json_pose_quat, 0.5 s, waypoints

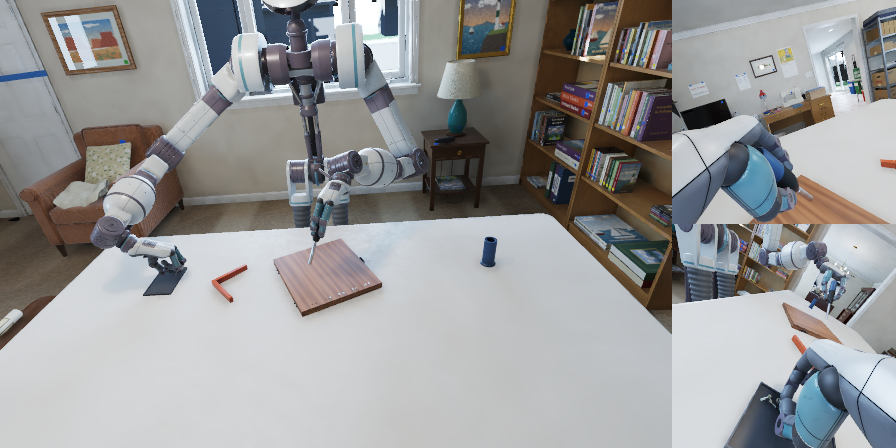R 511 -477 17, -6 14 -99, -4 99 14, 0, tips 24 49 132, 28 65 135, 9 55 84. L 544 60 178, 36 -32 -88, -92 3 -39, 21, tips 21 -36 153, 33 -80 155, 9 -76 154. Base. Camera 1546 199 760, -87 -7 -49, -4 100 -9
{"right": {"position": [0.511, -0.477, 0.017], "rotation": [0.029, 0.023, -0.997, -0.070], "gripper": 0.000, "thumb": [0.024, 0.049, 0.132], "index": [0.028, 0.065, 0.135], "middle": [0.009, 0.055, 0.084]}, "left": {"position": [0.544, 0.060, 0.178], "rotation": [0.025, -0.651, 0.717, -0.248], "gripper": 0.021, "thumb": [0.021, -0.036, 0.153], "index": [0.033, -0.080, 0.155], "middle": [0.009, -0.076, 0.154]}, "base": [0.000, 0.000, 0.000]}

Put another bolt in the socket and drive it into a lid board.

{"right": {"position": [0.511, -0.476, 0.017], "thumb": [0.025, 0.052, 0.131], "index": [0.029, 0.062, 0.133]}, "left": {"position": [0.544, 0.060, 0.179], "gripper": 0.006, "thumb": [0.026, -0.069, 0.141], "index": [0.030, -0.057, 0.147], "middle": [0.009, -0.065, 0.149]}}
